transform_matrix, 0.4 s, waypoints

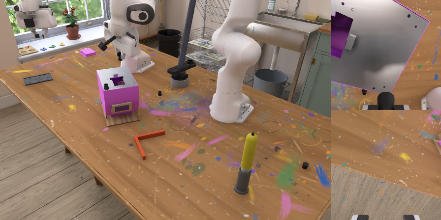R 573 -332 328, 0 15 -99, -42 90 13, 36. L 349 -38 259, 0 -16 -99, 0 -99 16, 16. Camera 1031 974 735, -58 -61 -54, -73 69 0
right matrix: -0.910 -0.415 0.000 0.573 -0.411 0.900 0.146 -0.332 -0.061 0.133 -0.989 0.328; gripper: 0.036
left matrix: 1.000 0.005 -0.004 0.349 0.004 -0.987 -0.160 -0.038 -0.005 0.160 -0.987 0.259; gripper: 0.016

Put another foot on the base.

right matrix: -0.867 -0.498 0.005 0.575 -0.498 0.867 0.004 -0.358 -0.007 0.001 -1.000 0.328
left matrix: 1.000 0.000 -0.001 0.326 0.000 -1.000 -0.007 -0.045 -0.001 0.007 -1.000 0.225; gripper: 0.000
